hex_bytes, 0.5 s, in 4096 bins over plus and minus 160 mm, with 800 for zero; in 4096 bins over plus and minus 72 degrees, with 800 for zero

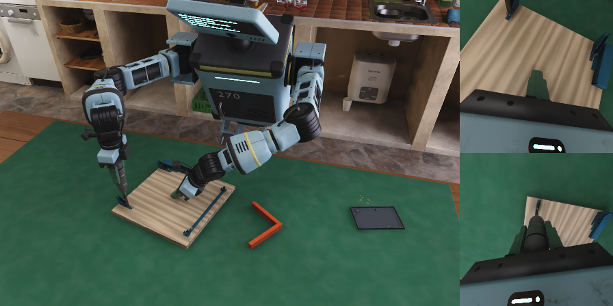R -356 732 854, -2 100 1, 11 -1 99, 35. L -199 859 898, -65 74 19, 28 0 96, 0. Base. Camera 889, -1 60 80, 100 1 0

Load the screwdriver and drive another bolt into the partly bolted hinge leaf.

7F27FD6EF800800800C54800800800800800800FEE800800800
